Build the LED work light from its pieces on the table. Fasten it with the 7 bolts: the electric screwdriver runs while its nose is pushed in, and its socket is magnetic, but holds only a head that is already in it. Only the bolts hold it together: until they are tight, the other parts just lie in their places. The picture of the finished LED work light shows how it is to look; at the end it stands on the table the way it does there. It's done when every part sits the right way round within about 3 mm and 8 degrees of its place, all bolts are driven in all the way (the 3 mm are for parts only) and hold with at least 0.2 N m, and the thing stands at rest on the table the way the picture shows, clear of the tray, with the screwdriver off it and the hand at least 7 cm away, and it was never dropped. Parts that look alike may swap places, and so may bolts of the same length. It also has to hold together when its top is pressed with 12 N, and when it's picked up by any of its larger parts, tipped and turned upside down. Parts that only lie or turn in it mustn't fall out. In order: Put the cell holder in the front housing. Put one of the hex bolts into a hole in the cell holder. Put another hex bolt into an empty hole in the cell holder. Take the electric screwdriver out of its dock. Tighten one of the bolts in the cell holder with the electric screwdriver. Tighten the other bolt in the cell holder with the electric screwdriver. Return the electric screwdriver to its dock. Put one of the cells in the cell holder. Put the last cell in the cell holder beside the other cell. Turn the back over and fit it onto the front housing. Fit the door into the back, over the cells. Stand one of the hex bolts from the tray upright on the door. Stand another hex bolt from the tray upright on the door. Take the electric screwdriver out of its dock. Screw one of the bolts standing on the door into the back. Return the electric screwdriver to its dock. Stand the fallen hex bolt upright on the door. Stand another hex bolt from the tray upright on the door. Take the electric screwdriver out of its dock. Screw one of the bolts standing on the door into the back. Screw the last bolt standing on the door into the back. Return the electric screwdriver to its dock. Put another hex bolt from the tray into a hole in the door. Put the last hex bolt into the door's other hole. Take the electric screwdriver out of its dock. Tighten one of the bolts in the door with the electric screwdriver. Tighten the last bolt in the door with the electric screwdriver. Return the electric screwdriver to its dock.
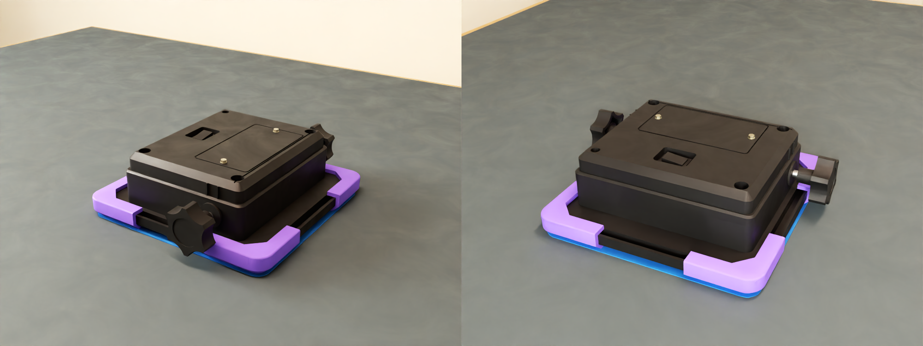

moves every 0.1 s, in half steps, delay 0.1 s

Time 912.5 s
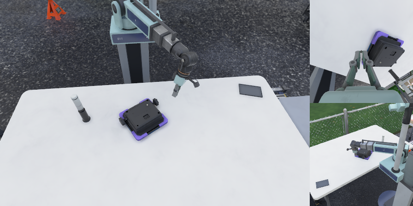C553 R522706417481596481442473423006e522648450

R373500452493552472500
R372502450492554475500
R372504450492554475500
R372506450492554475500
R373508452492554475500
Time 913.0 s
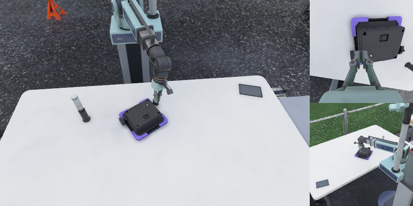C553 R498707408491598481416483449006e494648442

R371510453492554475500
R378516454493552477500
R389522458495548480500
R411528467497540484500
R435530476499528489500
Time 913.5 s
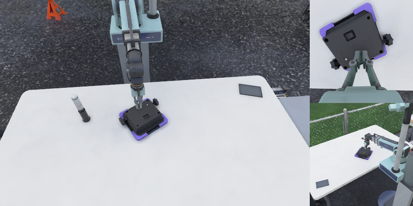C553 R473711399501598479401497485006e470651436

R460524486499518494500
hold
hold
hold
hold
hold
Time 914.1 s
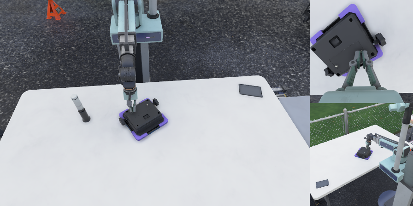C553 R469713397501598478400499490006e466654435

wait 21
R500502500
R498510501495500498500
R498518501491500495500
R496518502491500495500
R498512501494500496500
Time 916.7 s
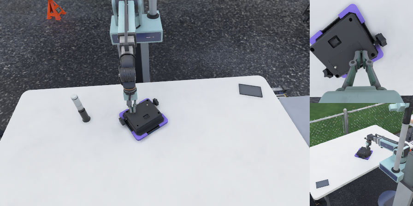C553 R469715398503597475400500490006e465656437

hold
hold
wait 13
R500500500500500500506
hold
hold
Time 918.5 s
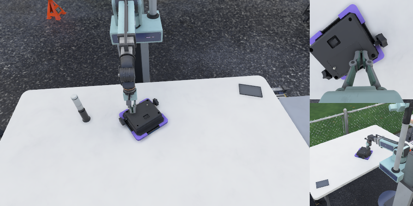C553 R469716398504596474400501490008e464656438

hold
hold
hold
hold
hold
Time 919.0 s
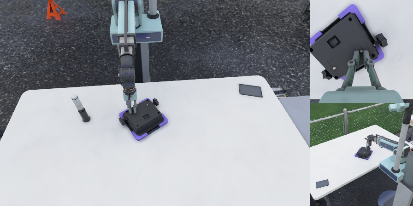C553 R469716398504596474400501490012e464656438

hold
hold
hold
hold
hold
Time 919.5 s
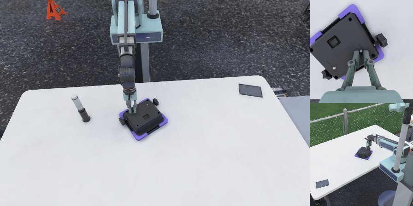C553 R469716398504596474400501490012e464656438

hold
hold
hold
hold
hold
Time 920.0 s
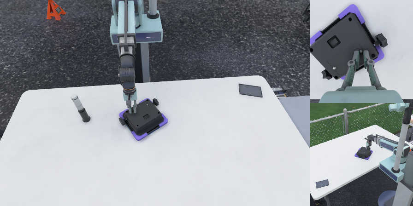C553 R469716398504596474400501490012e464656438

hold
hold
hold
hold
hold
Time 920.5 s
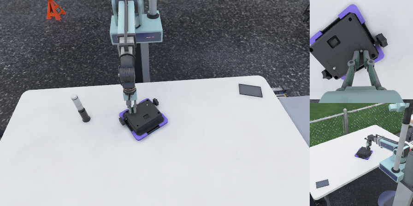C553 R469716398504596474400501490012e464656438

hold
hold
hold
hold
hold
